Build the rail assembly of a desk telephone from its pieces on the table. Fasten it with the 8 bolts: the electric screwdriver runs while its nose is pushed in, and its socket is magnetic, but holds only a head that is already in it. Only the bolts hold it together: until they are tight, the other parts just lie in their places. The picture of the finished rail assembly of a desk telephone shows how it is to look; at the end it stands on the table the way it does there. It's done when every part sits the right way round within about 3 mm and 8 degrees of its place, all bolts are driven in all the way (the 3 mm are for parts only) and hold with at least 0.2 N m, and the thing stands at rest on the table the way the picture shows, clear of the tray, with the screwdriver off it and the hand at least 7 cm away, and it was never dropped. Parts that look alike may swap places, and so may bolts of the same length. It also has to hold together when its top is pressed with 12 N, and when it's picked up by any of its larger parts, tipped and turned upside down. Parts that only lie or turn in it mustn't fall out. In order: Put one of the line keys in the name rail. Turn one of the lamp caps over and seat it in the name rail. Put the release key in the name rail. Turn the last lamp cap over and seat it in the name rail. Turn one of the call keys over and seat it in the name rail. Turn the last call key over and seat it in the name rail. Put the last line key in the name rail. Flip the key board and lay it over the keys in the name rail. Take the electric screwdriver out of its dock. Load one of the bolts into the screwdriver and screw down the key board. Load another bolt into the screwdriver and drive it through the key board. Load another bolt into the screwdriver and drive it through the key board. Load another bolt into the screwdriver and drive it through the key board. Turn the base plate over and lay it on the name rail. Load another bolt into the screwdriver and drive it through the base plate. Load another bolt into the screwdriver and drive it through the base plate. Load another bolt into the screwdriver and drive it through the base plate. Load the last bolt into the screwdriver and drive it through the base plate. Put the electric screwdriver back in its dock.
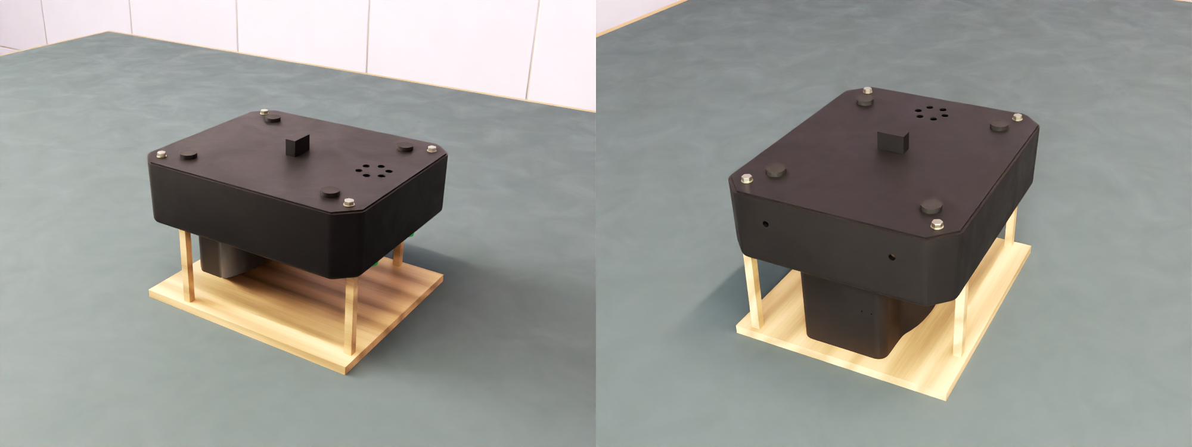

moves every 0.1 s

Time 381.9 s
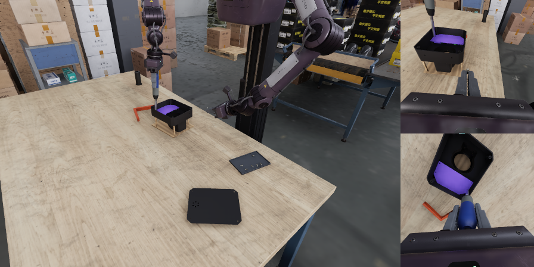C534 R447601506490599493491492401030e440489570 L510627496431541560566499575002e595532439

R511501510493500509500
R511501509493500509500
R511501509493500508500e498510511
R510501508494500507500 Le496499499
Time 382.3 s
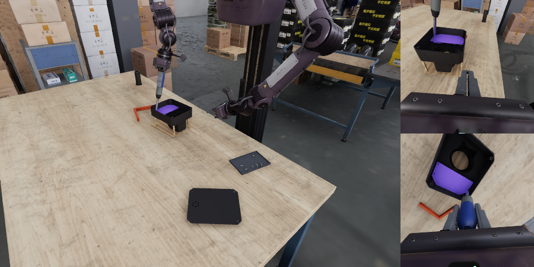C534 R452602510477595481493479402030e439491576 L510628496431541560566499575002e595532439

R509500507496500505500e499508506
R506500505498500503500
R504498505
R502491502501499497500
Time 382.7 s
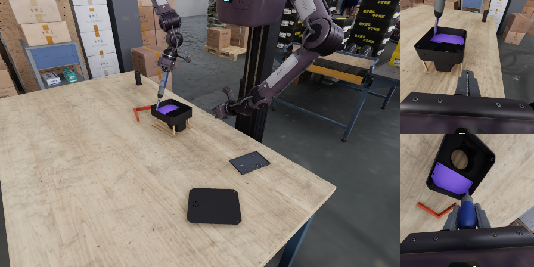C534 R454602512471593477494475403030e439493578 L510628496431541560566499575002e594532438

R499486499503500495500
R492480495506500493500
R490475491508500490500
R500473492506500492500
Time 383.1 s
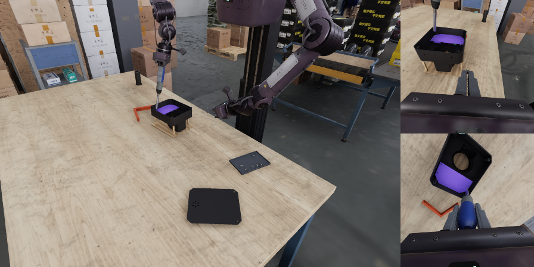C534 R452594510482597485492484402030e439488578 L510628496431541560566499575002e594532438

R514475494503500496500e502486489
R530480494502500498500
R543484491502500497500
R550488490503500496500
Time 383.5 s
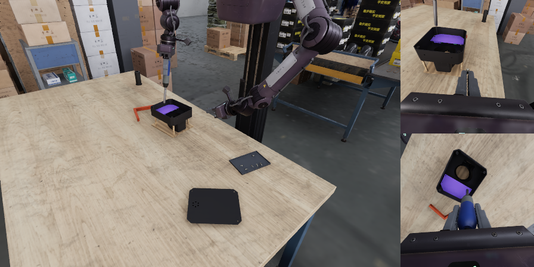C534 R463585506488599490491489401030e440483571 L510628496432541560566499575002e593531439

R553488488503500496500e513494462
R554489488503500496500
R554490488503500496500e518498461
R555490489503500495500
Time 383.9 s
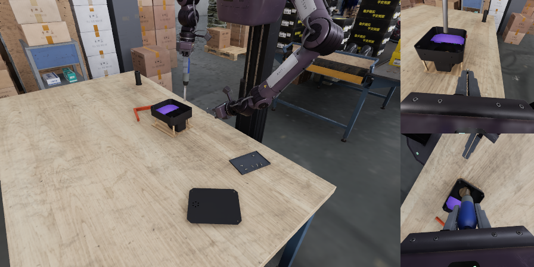C534 R487581500494600495490494401030e447482554 L510628495431541560566499575002e594531439

R554491490503500495500e523498463
R545495491503500496500
R534499493502500498500
R521504497501500498500
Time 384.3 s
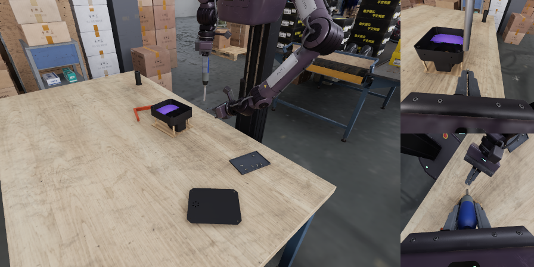C534 R507579496499600500490500401030e456482540 L510628496431541560566499575002e594531439

R510507499
R503507501
R501505502
R501502502
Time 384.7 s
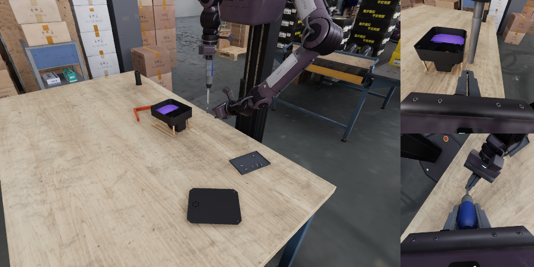C534 R510582495500600500490500401030e457485538 L510628496431541560566499575002e594531439

hold
hold
hold
hold
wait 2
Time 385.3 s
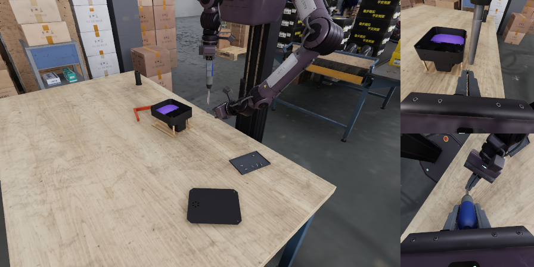C534 R510583495500600500490500400030e457485538 L510628496431541560566499575002e594531439

hold
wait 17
L501497501
L501494501499499501500
R500498501 L501492502
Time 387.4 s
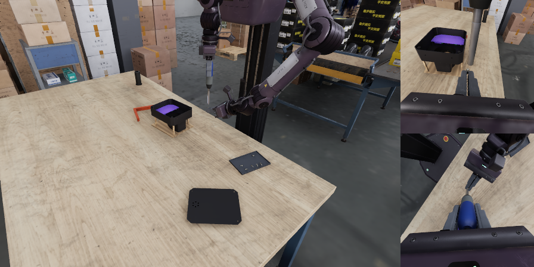C534 R510583495500600500490500400030e457485538 L510626495431541559565500576002e594531439

L501491502
L501491501
R500499502 L501493501
L501494502
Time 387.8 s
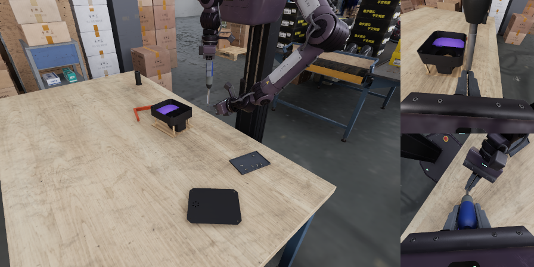C534 R510582495500600500490500400030e457485538 L510623496431541559565501576002e596529437

L501496501
L501497500
L502498500
L502498500
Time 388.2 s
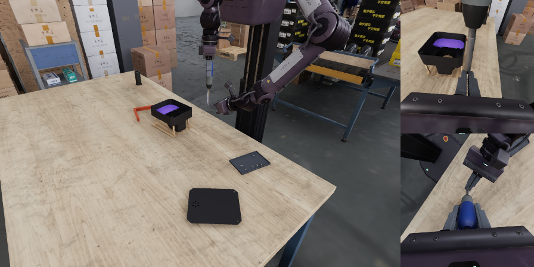C534 R510582495500600500490500401030e457485538 L511622495431541559565501576002e597528437

L502498500501500501500
L500498501504500504500
L499499502507500508500
L499498503508500510500
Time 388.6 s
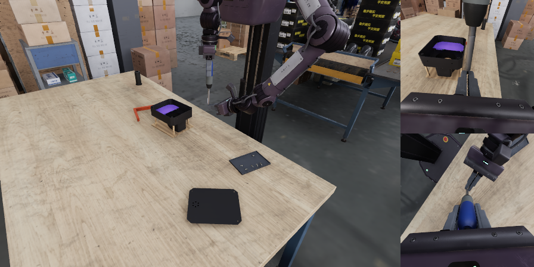C534 R510582495501600499490500401030e457485539 L511622495428533561565500576003e597530439

L498498503508500509500
R500499502500504501500 L498498502505500506500
R500499502500510501500
R501499502500514500500e500501499
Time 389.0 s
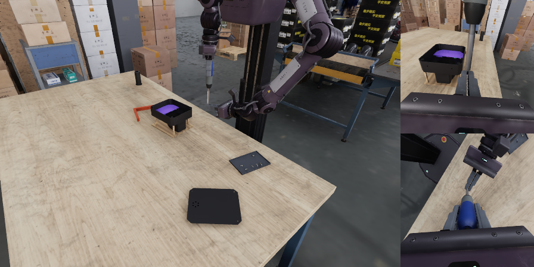C534 R510582495499600500483500402030e457485538 L510622496426522563565500576002e596535442

R501499502500517500500 Le499501500
R500500502500518500500e499504501
R501500502500518499500e500499500 L500499502
R500498501500518500500e502491499 L500497501500500501500e499500500
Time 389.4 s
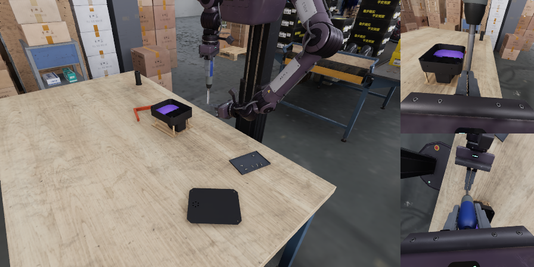C534 R510582495499600500457500410030e457486538 L510621495426522563565500576002e596534442

R501500503500518500500
R501499503500517500500e499502501
R501497501500517500500
R501499502500518499500 L500501501
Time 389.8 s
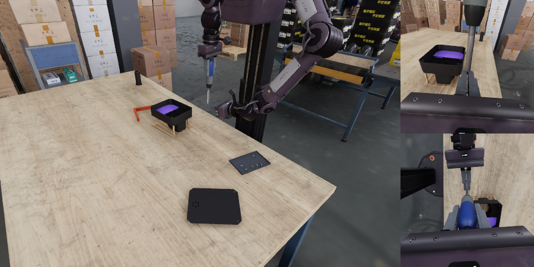C534 R510582496499600500434499425030e458485538 L510621496426521563565501576002e596535442

R501499502500518499500e500500501
R501498502500518499500e502492499
R501497502500518499500
R501498502500516499500e500499500
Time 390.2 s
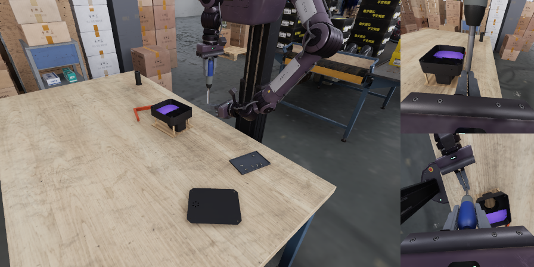C534 R510582496499600500416499446030e457484538 L510621495426521564565501576002e596535442

R501499502501514499500
R501498502501507500500
R501498502500497500500 L500499501
R500497502500494499500
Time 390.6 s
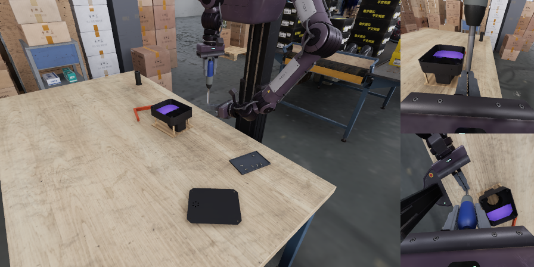C534 R510582496499600500411499455030e458485538 L510621496426521564565500576002e596535442

R500498502
hold
hold
hold
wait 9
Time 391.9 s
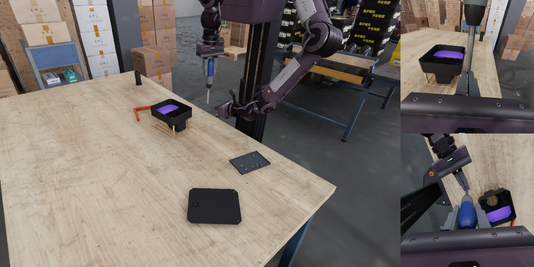C534 R510582496499600500412499453030e457484538 L510621496426521564565500576002e596534442

hold
hold
L500499501500500500507
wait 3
L501500501
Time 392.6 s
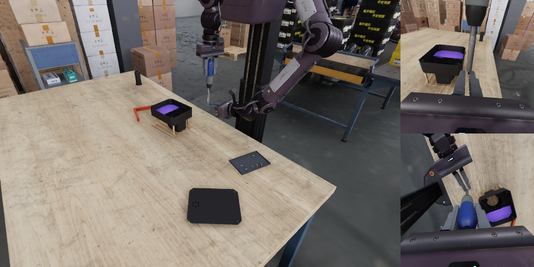C534 R510582496500600500412500453030e457484538 L510621496426521564565500576008e596534442

L503501500
L505502498500500499500
R500497502 L509504494500499496500
R497496504 L514507489500498492500
